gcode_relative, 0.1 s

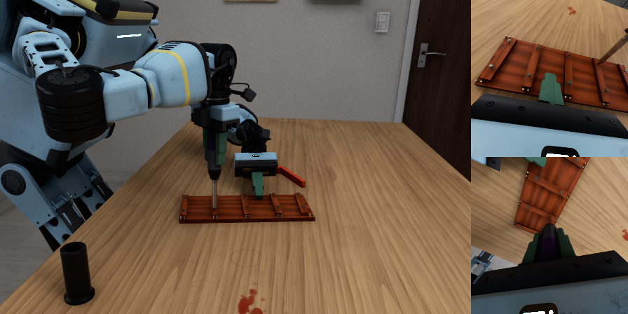R 437 -258 148, 0 -1 -100, 75 -67 1, 30. L 532 -165 23, 17 -85 -50, -98 -19 -1, 0. Base. Camera 581 -1079 431, -11 94 -32, 99 12 1

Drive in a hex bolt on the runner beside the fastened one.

T1 G91 G1 X0.0 Y0.0 Z0.0 A0.0 B0.0 C0.0 S0.0
T2 G91 G1 X0.0 Y0.0 Z0.0 A0.0 B0.0 C0.0 S0.1
